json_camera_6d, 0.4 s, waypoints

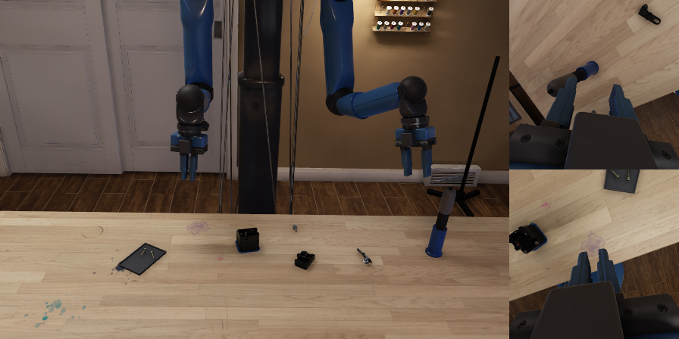R -189 18 1373, -6 96 29, -98 -11 15, 14. L 448 6 1318, 12 98 16, -67 -4 74, 46. Base. Camera 877, 3 -88 -48
{"right": {"position": [-0.189, 0.018, 1.373], "rotation": [-0.177, 0.275, -0.945, -0.982, -0.109, 0.152], "gripper": 0.014}, "left": {"position": [0.448, 0.006, 1.318], "rotation": [-0.730, 0.194, -0.655, -0.673, -0.040, 0.738], "gripper": 0.046}, "base": [0.000, 0.000, 0.000]}

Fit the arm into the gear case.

{"right": {"position": [-0.189, 0.018, 1.374], "rotation": [-0.177, 0.276, -0.945, -0.982, -0.109, 0.152], "gripper": 0.014}, "left": {"position": [0.406, 0.054, 1.332], "rotation": [-0.965, 0.107, -0.239, -0.257, -0.221, 0.941], "gripper": 0.041}, "base": [0.001, -0.001, 0.000]}
